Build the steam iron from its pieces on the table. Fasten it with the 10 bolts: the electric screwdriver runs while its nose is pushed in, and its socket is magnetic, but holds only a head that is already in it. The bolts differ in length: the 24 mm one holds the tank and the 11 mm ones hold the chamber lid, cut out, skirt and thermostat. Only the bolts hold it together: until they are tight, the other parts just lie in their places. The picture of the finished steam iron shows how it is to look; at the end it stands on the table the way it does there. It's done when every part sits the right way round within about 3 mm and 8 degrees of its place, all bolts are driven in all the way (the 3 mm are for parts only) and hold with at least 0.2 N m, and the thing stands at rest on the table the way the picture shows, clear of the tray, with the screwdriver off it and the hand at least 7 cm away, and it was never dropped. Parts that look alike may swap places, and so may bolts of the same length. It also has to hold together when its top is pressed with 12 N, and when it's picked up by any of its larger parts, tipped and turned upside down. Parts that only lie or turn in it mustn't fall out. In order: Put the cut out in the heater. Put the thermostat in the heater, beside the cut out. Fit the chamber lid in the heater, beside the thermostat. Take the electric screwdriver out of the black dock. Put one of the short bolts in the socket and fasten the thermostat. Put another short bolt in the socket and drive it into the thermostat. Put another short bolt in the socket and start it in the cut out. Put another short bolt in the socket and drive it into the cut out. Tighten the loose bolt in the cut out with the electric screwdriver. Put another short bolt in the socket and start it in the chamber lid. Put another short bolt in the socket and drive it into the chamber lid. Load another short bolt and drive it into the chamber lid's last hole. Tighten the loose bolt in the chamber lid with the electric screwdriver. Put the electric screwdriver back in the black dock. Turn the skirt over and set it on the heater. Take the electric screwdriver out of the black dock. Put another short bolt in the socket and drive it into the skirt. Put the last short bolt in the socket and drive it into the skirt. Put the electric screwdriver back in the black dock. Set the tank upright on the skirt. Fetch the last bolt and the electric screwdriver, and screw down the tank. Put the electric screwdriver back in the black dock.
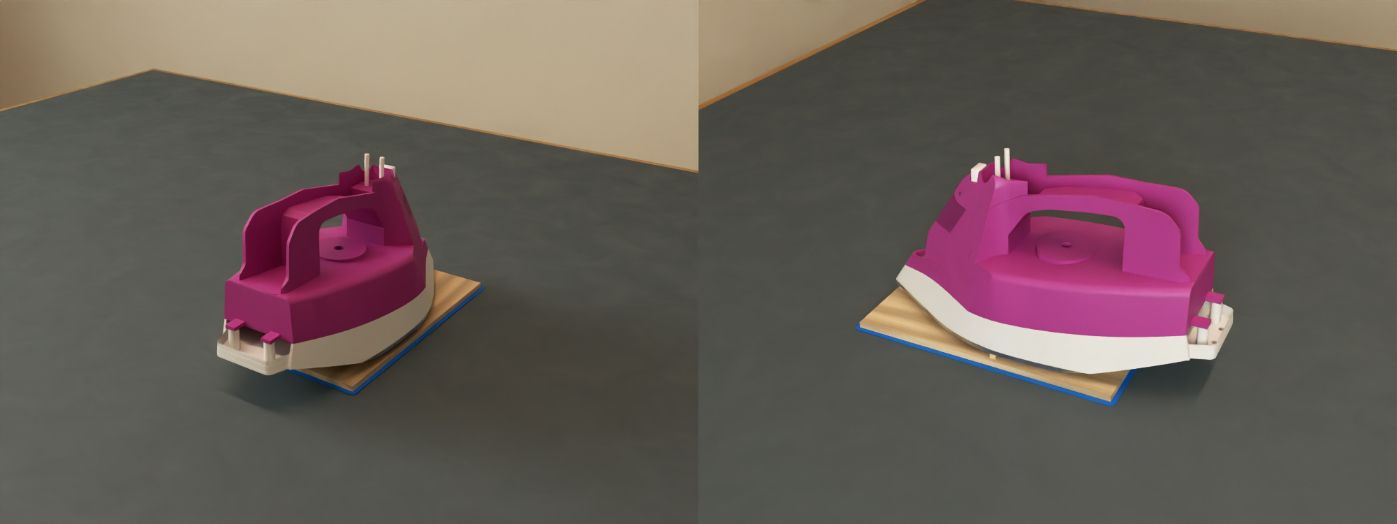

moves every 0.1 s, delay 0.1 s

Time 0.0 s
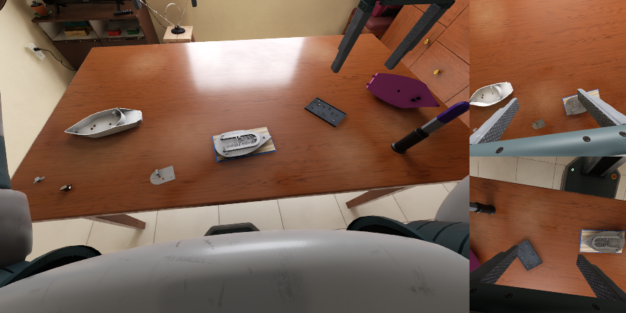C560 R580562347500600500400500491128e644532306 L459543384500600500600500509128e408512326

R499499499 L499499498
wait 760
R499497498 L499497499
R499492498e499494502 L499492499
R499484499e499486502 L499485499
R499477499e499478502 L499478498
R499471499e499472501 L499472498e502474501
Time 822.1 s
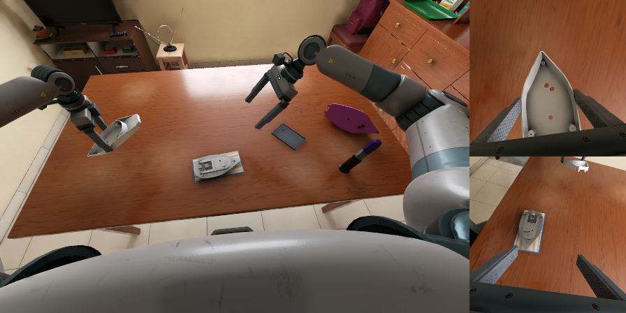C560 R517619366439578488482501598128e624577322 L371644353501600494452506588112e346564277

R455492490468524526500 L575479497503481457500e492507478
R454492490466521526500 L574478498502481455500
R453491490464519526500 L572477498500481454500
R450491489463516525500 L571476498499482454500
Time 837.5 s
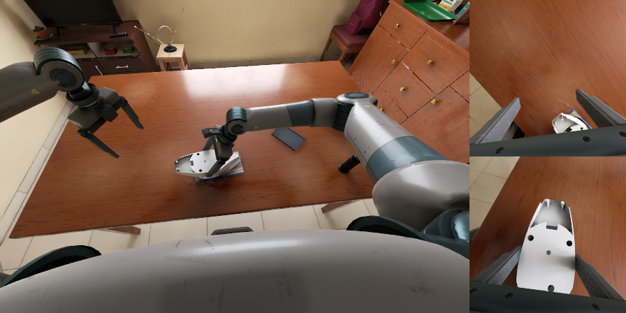C560 R471661334451587489478500598111e588589336 L408622336501600500539499592122e346561277

hold
L501499498
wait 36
R501500499
R501504499
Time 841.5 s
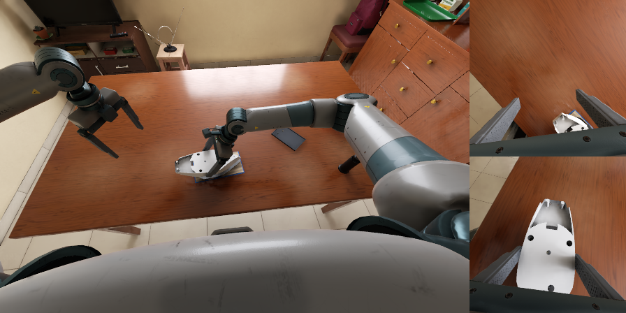C560 R471661334451587489478500598111e588589336 L408622336501600500539500592122e346561277

R502508500
R502510500
R502509500
R501508499
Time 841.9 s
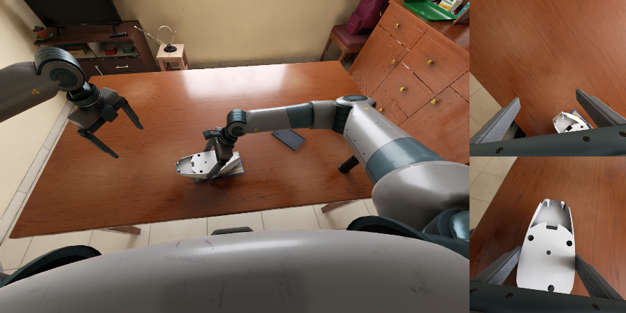C560 R472664334451587489478500598111e588590335 L408622336501600500539500592122e346561277

R501507498501500500500
R501507498
R501507499
hold
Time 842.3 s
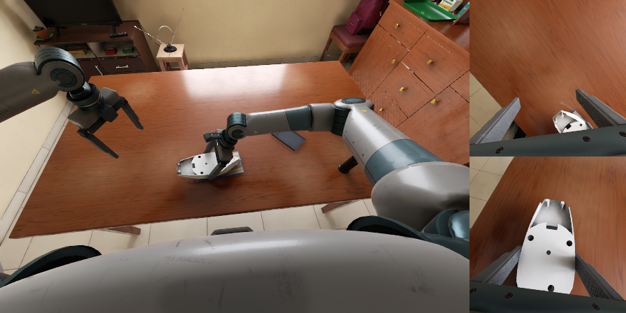C560 R472667334451587489478500598111e588592335 L408622336501600500539500592122e346561277

R500502499
hold
hold
hold
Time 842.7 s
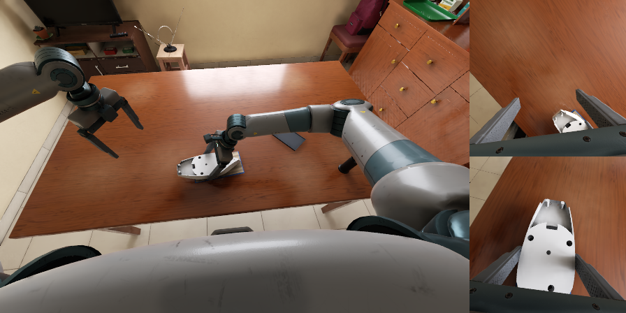C560 R472668334451587489478500598111e588593334 L408622336501600500539500592122e346561277

hold
hold
hold
hold
hold
hold
hold
hold
hold
hold
hold
hold
hold
hold
hold
hold
hold
hold
hold
hold
hold
hold
hold
hold
hold
hold
hold
hold
hold
hold
hold
hold
hold
R502499500
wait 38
R501499500500501500514
R501499500500501500512
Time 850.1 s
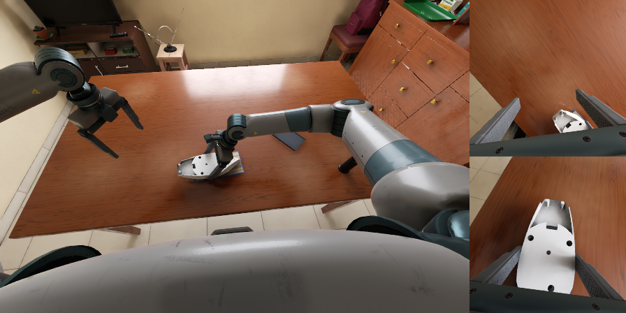C560 R472668334451587489478500598111e588593334 L408622336501600500539500592122e346561277

hold
R501499499
hold
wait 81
R504493500
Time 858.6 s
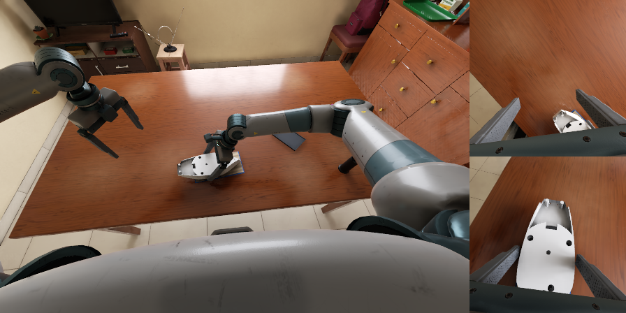C560 R472668334451587490479500598123e588593334 L408622336501600500539500592122e346561277

R509485501
R516474503
R522466504
R531462509499502498500
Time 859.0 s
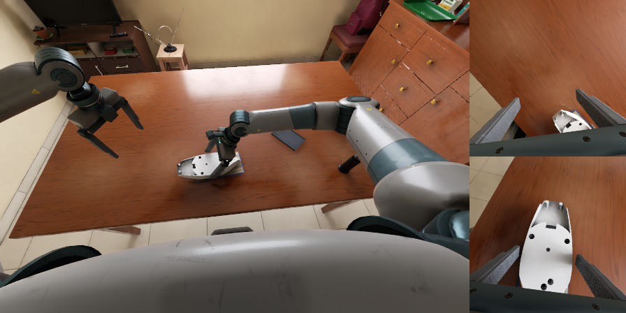C560 R475663335451587490479500598123e590591335 L408622336501600500539500592122e346561277

R540460515499503496500e530465503
R548462520498505494500
R553464523498506492500
R556467524498508490500
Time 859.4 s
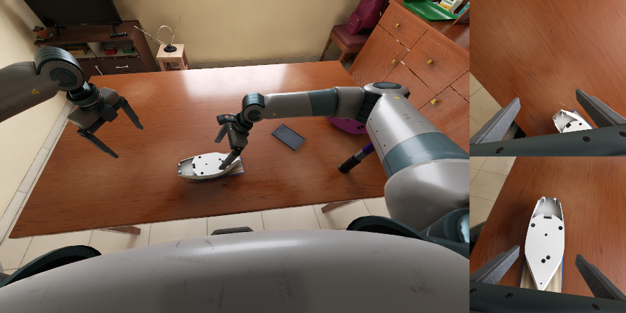C560 R488650340455589491483502599123e600580335 L407622336501600500539500592122e346561277

R557468525498509489500 L501499499
R558469526498511487500
R559471527498513486500e521463496
R560472527499514484500
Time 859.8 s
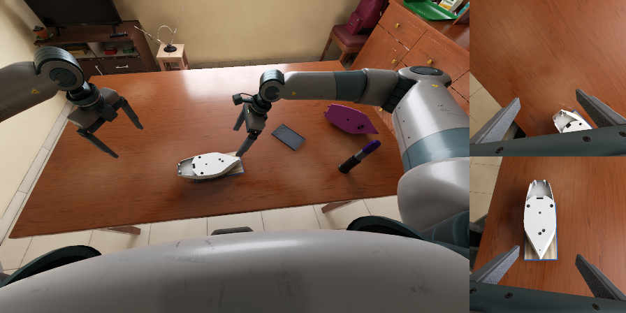C560 R507639349466594493495505600123e611568333 L407622336501600500539500592122e346561277

R560472528499514484500
R560471528500514484500
R560471528500513485500
R560471527501512487500
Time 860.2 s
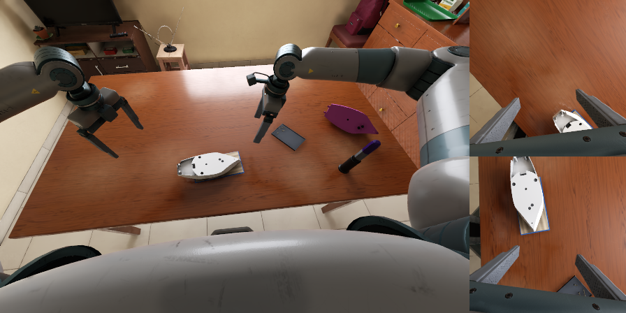C560 R527630358482598497512506599123e618557331 L407622336501600500539500592122e346561277

R559472527501511488500
R558472527501510490500e516478489
R557473527501508491500 Le501500501
R551476524501506493500
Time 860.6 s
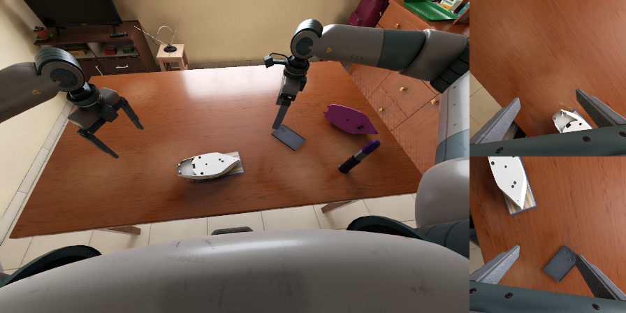C560 R546622368494600499525503597123e624550328 L407623336501600500539500592122e346562277

R542481520501504495500
R528486513501503497500
R515492507
hold
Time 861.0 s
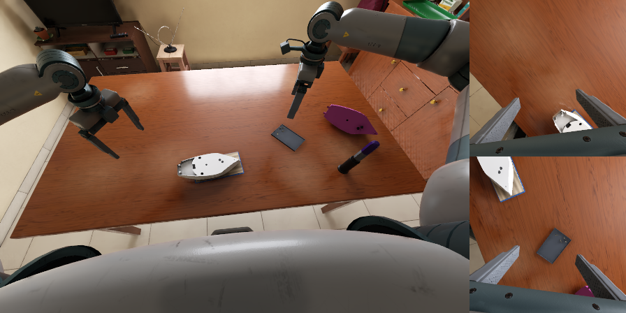C560 R559616374499600500530501595123e628546324 L407623336501600500539500592122e346562277

hold
hold
hold
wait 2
B500498500
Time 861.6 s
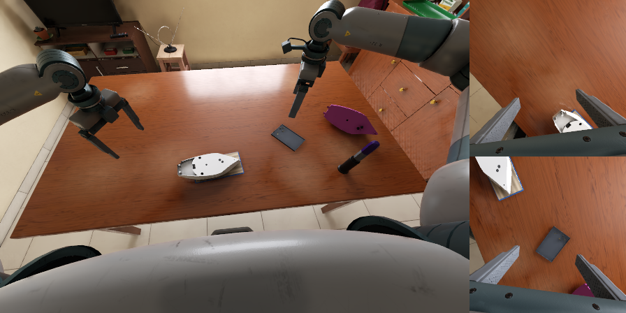C560 R560616374500600500531500595123e629546324 L407623336501600500539500592122e346562277

B500492500
B500482501
B500471501
B501461501
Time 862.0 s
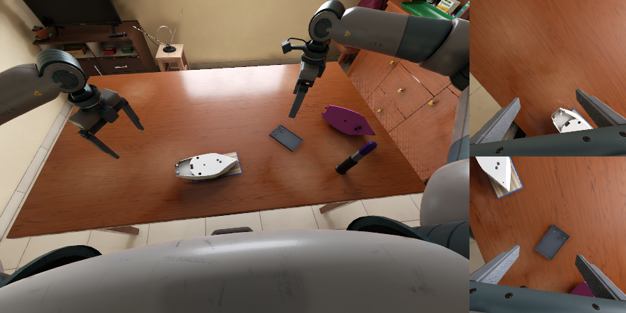C560 R561615375500600500530500595123e629545324 L408624336501600500539500592122e346562277

B501453500
B501445501
B501439501
B501434502
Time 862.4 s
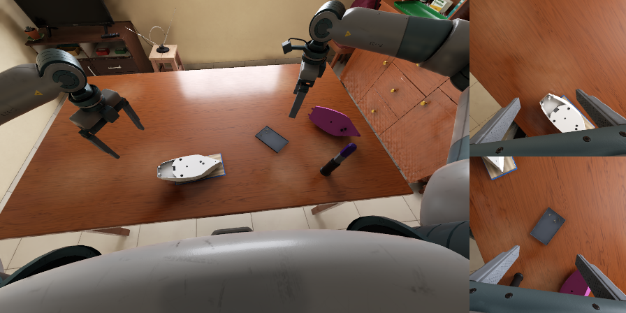C560 R561616374500600500531500595123e626546323 L408623336501600500539500592122e343562277

B501431502
B501429502
B501428501
B500429501
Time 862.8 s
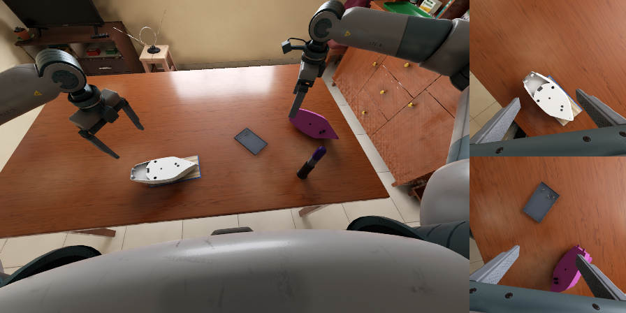C560 R560616374500600500531500595123e625545323 L407623336501600500539500592122e342562276

B501432501
B501437501
B501442501
B500450501
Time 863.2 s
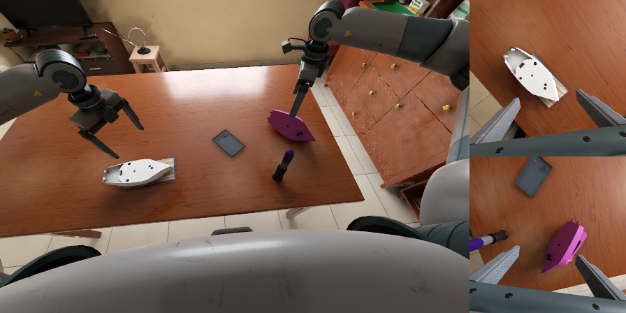C560 R560616374500600500531500595123e625545323 L407623336500600500539500592122e342562276

B500458501
B500467501
B501477501
B501488500
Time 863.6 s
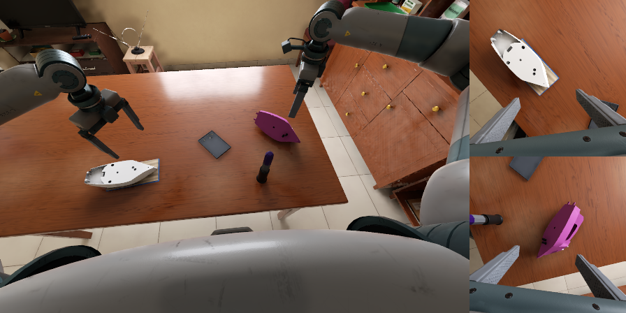C560 R560616374499600500531500595123e627546324 L407623336500600500539500592122e344562277

hold
hold
hold
hold
